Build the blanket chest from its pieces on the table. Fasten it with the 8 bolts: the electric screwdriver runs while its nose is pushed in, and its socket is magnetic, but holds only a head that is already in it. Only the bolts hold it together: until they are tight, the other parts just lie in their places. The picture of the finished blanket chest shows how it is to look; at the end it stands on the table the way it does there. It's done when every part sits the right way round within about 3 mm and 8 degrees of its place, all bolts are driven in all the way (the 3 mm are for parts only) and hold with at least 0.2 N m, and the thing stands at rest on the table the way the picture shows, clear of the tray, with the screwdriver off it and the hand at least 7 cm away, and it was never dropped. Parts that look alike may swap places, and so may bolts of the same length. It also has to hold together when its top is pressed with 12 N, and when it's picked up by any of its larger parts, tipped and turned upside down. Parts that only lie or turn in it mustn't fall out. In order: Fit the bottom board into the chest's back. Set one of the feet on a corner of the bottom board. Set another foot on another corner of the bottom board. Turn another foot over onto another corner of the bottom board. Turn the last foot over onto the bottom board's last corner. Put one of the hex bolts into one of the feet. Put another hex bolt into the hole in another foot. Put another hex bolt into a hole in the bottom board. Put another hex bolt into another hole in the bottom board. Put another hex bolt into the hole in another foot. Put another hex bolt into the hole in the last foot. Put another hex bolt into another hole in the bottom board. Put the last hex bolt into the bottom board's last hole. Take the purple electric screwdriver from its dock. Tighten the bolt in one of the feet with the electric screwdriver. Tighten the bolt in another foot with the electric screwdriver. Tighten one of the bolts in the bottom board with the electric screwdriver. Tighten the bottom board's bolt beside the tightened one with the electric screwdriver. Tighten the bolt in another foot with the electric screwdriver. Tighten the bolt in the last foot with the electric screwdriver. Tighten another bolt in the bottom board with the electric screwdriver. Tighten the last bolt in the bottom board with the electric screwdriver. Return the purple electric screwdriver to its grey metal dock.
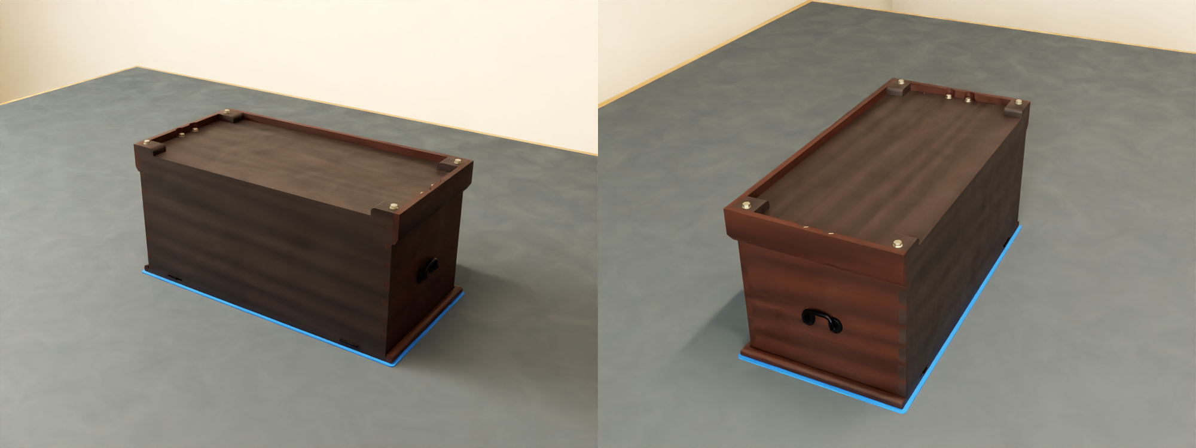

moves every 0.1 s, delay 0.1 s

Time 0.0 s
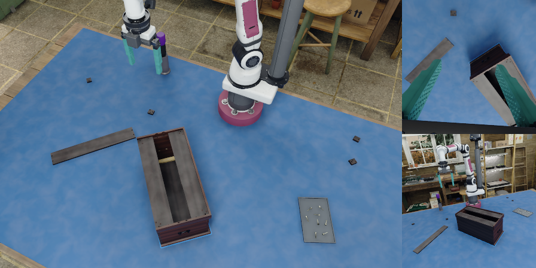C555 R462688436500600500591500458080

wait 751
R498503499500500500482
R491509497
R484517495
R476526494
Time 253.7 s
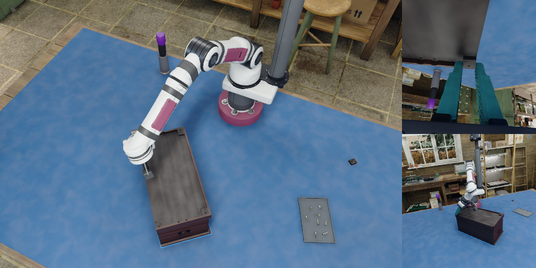C555 R455731403484577562403500475018

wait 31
R501501500500500500515
R501501500500500500506
hold
hold
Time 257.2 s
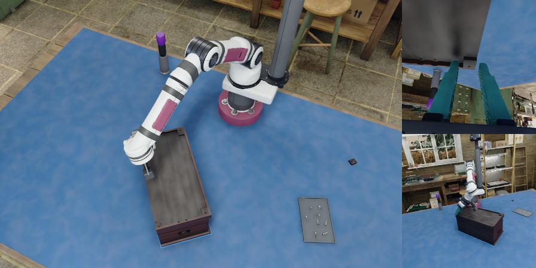C555 R455731403484577562403500474031

hold
hold
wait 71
R500498500
R500491500
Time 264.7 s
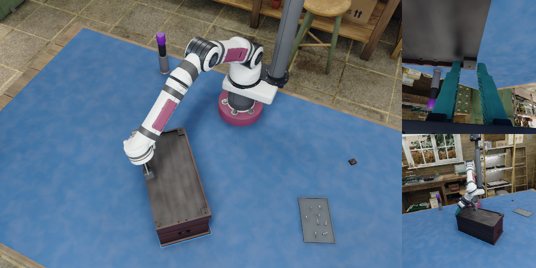C555 R455731403484577562403500475024

R504483500500499500507
R518483500500496500500
R534487500500493500500
R543492499500488500500
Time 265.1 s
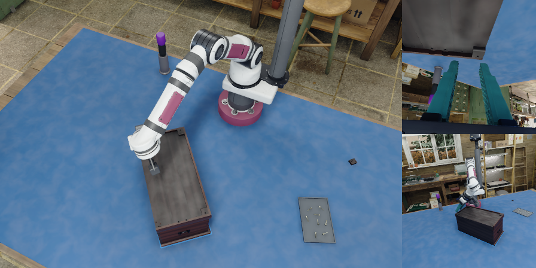C555 R462724403480577560405500469031

R547497499500484499500
R549500501500482499500
R550502502500482499500
R550503501500482499500
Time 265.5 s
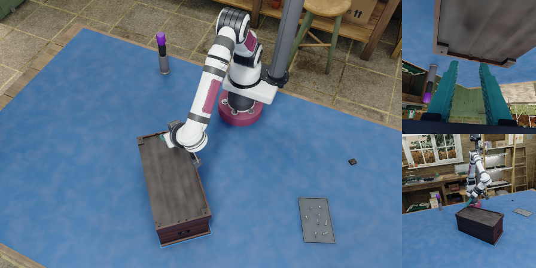C555 R482724403464577553416499445031

R550505499500483498500
R551506499499483498500
R551507499499483498500
R552507500500484498500
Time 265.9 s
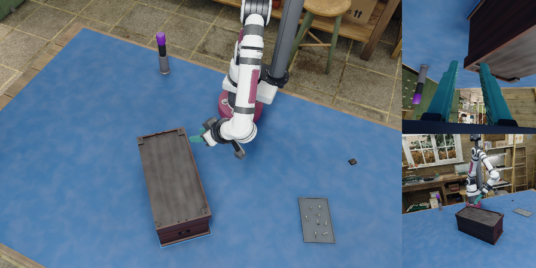C555 R503726403452577541434499425031

R552507501500484498500
R551507502500484498500
R551508502500484498500
R551509501500484498500
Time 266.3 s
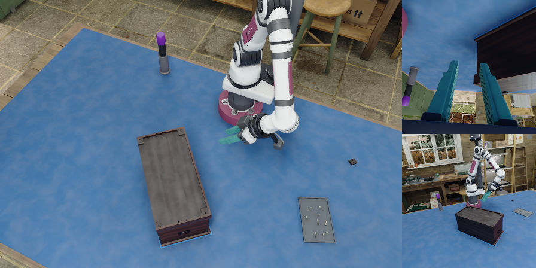C555 R525729403443578528455499411031

R551509500500484498500
R551510500500484498500
R551512500501483498500
R550512500501483498500
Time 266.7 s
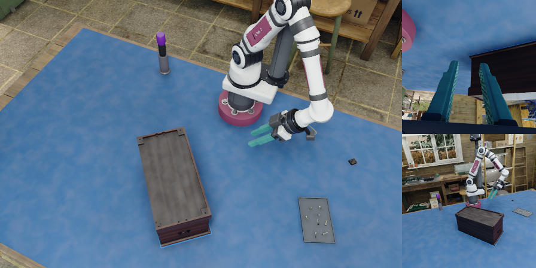C555 R547733403438578513479499402031

R550511500500484498500
R551510500500484498500
R553510500501483498500
R552512500501482498500
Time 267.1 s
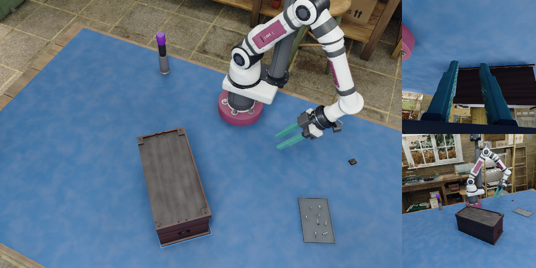C555 R568737403437578497504499400031

R552514501500483498500
R552514501500484498500
R551513501501485498500
R550513501501488498500
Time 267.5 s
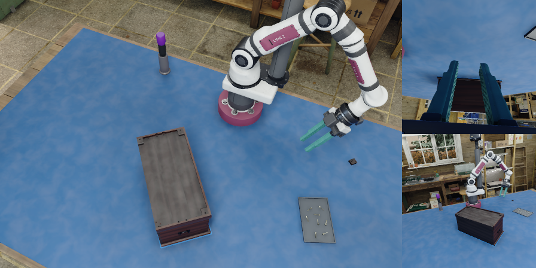C555 R590742403440578483527500404031

R550514501500491498500
R550516501500494498500
R550517500
R548516499
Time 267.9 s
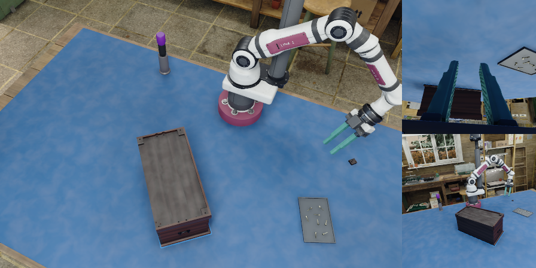C555 R611748404443579478535500406031

R545516499
R539516499
R533516499
R526517500
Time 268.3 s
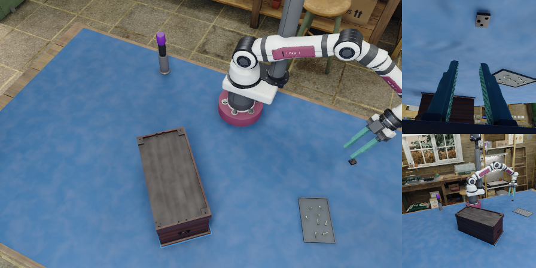C555 R627754404443579478535500406031

R519517500
R510516500
R504513499
R501508499
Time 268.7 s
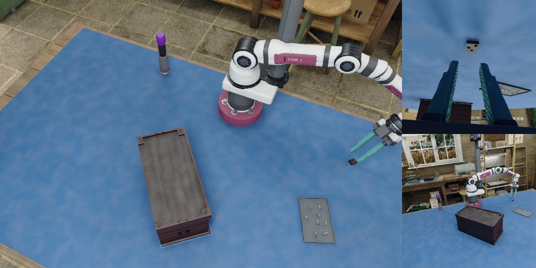C555 R633761404443579478536500407031

hold
hold
hold
hold
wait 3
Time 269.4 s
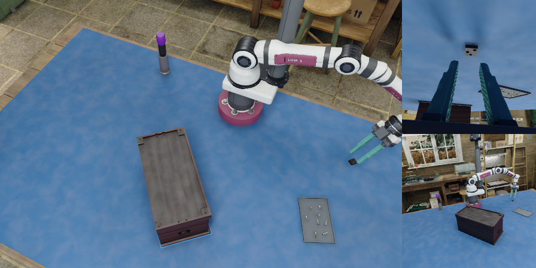C555 R633761404444580478536500407031

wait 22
R501503500
R501507500
R501509499
R501509499
R501509499
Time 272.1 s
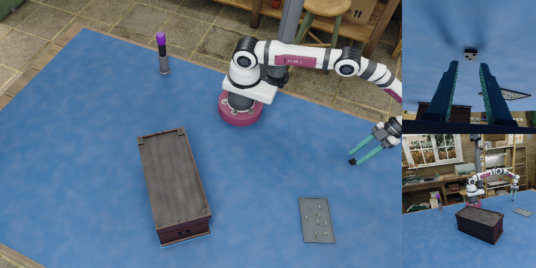C555 R633764404444580478536500407031

R501507500
R500505500
R500504500
hold
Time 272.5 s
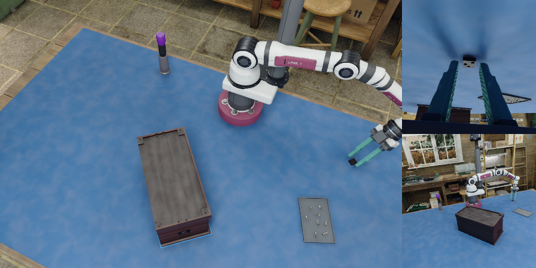C555 R634767403444580478536500407031

R500501500
R500501500
hold
R500500500500500500469
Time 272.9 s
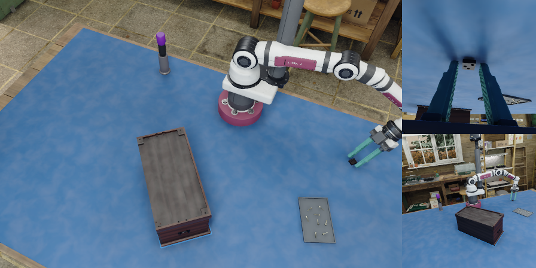C555 R634768403444580478536500407031

hold
hold
hold
hold
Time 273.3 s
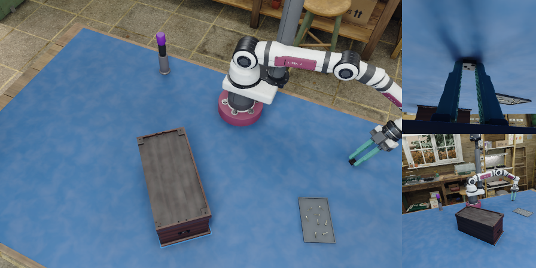C555 R634768403444580478536500407018

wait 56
R500498500
R499490500
R495482498
R483478494501502497500
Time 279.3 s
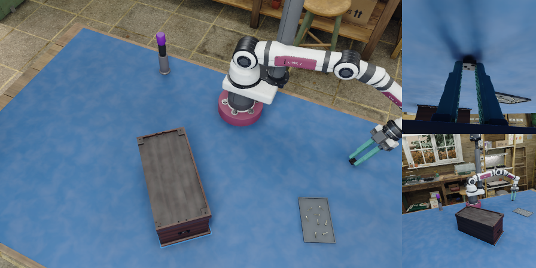C555 R633766403444580478536499407018

R470478491502504494500
R460479489503506491500
R456480488504508489500
R454482487505509487500
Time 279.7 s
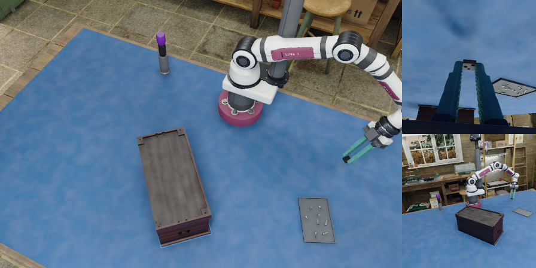C555 R620756399452586484530499405018

R454483487504509486500
R454483488503509486500
R454483488503509487500
R453483487503509487500
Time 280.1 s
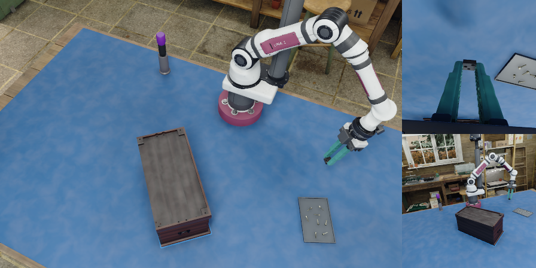C555 R600749394471596494517499402018

R453484486502509487500
R452486486501508487500
R452487487501508487500
R453488486500508487500
